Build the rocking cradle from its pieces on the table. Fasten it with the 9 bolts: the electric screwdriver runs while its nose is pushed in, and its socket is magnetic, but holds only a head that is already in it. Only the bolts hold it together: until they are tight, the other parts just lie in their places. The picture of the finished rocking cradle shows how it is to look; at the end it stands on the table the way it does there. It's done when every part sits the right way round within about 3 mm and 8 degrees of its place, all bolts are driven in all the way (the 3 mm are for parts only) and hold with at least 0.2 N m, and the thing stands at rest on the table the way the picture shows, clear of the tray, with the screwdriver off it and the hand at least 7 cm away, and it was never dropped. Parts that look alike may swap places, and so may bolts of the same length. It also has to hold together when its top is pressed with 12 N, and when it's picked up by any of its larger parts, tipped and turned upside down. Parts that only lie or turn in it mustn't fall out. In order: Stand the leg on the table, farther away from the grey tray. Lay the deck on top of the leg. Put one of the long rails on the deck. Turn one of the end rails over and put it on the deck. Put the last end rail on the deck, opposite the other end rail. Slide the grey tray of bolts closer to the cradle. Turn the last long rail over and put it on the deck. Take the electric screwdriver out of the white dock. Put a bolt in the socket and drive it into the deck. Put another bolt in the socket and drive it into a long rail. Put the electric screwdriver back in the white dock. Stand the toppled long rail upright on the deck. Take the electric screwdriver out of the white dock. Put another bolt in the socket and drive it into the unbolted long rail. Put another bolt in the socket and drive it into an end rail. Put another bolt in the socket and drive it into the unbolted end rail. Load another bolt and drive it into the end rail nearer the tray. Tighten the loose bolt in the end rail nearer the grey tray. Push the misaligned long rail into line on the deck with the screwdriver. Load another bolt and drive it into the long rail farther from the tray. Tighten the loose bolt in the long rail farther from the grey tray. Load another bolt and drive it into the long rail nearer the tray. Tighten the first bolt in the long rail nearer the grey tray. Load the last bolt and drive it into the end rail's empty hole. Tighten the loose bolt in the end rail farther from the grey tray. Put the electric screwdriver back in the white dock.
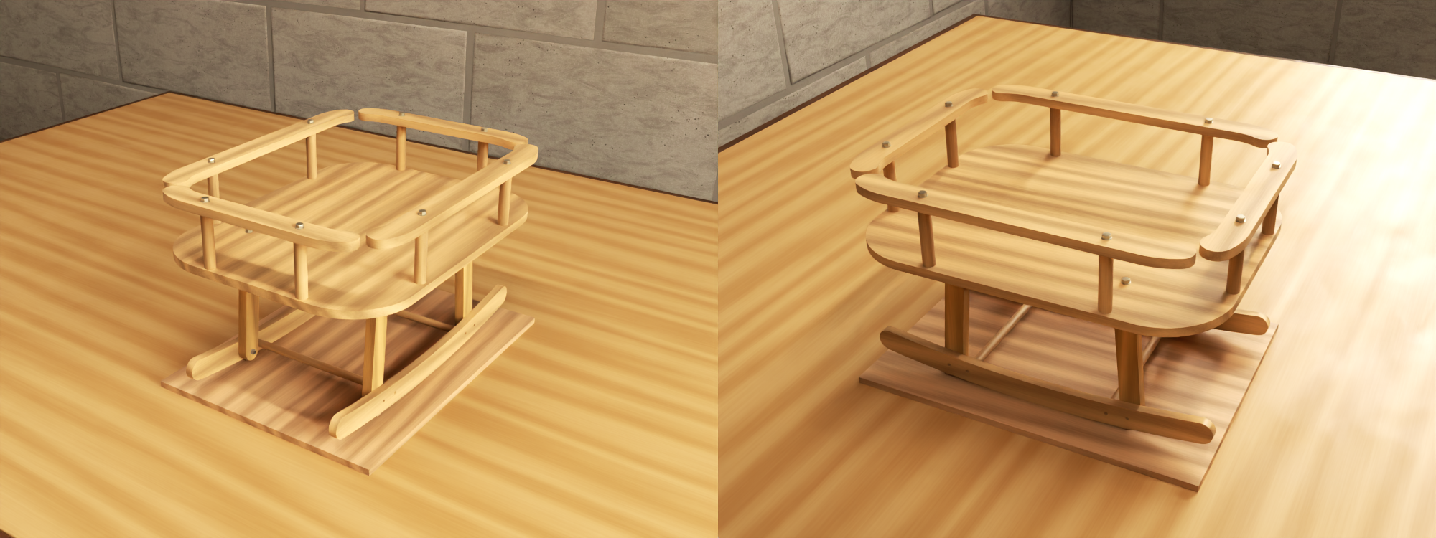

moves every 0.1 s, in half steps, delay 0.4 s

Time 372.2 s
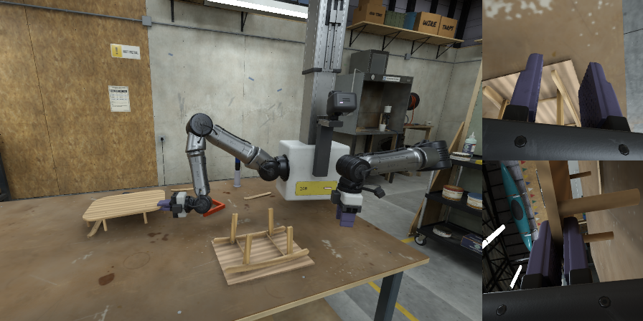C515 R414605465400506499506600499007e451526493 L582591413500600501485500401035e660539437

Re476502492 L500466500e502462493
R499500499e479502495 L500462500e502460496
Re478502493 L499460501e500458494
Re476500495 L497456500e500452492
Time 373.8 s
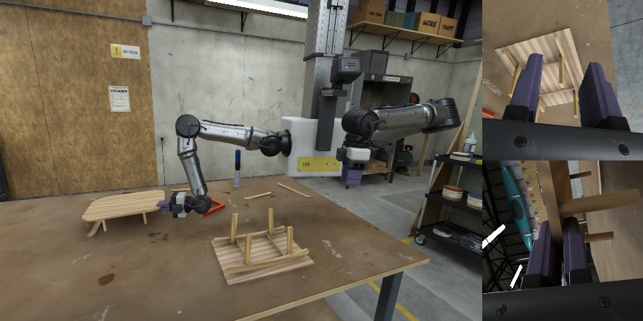C515 R413605464400506499506600499007e439528491 L582556413500600500485500401035e659505438

L500450500e510432466
Re498504513 L499452501e510428458
Re502504514 L499452499e512424454
Re506504516 L499456499e513426450
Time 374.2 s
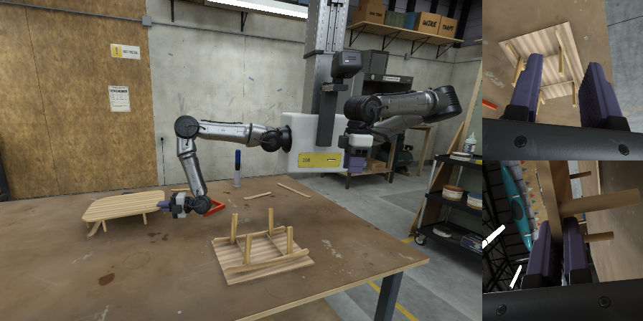C515 R413606464400506499506600499007e438529492 L582546413500600501485501401035e659496440

Re509502519 L499454501e515418443
Re513502520 L497456500e518410434
Re517504525 L497456500e521404429
Re522504526 L499458499e525398420
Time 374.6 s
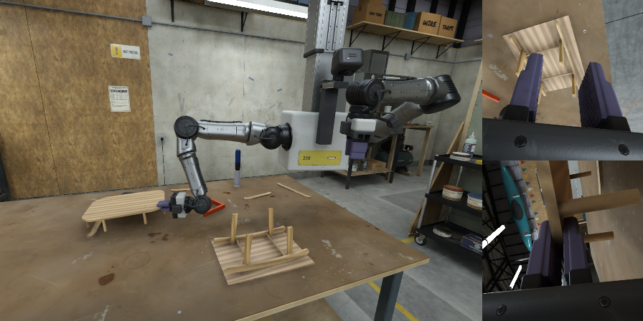C515 R413606464400506499506600499007e438530494 L582536413499600500485500401035e658488443

Re526504531 L499458499e528392412
Re531504531 L499460499e531386406
Re537504534 L497462500e534378398
Re541502536 L497464500e537372393
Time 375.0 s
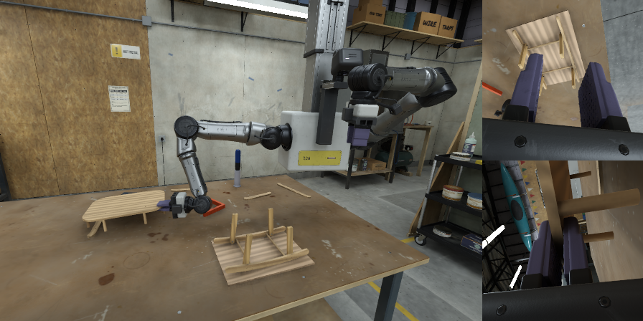C515 R413606464400506499506600499007e438530494 L582527413499600500485500401035e656483447

Re547502536 L497466500e540364387
Re552502539 L497468497e543358381
R500496500e558500539 L497470497e546352376
Re561500539 L496470498e548348372
